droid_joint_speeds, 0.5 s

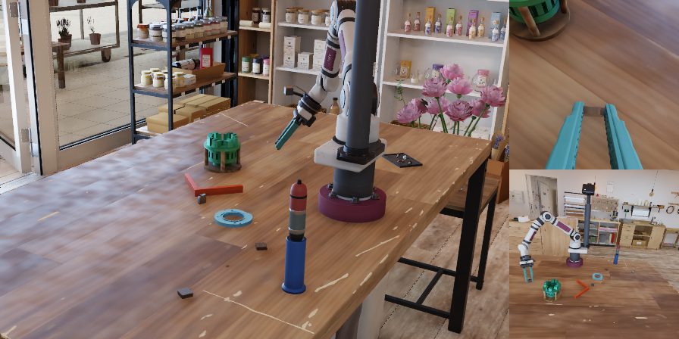R joints 55 49 99 41 51 36, 360 -276 43, 49 29 -82, 51 -86 0, 24. Camera -580 1514 665, 47 -82 -33, -86 -51 3

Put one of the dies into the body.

[-0.21, -0.36, 0.09, -0.34, 0.22, 0.08, 1.00]
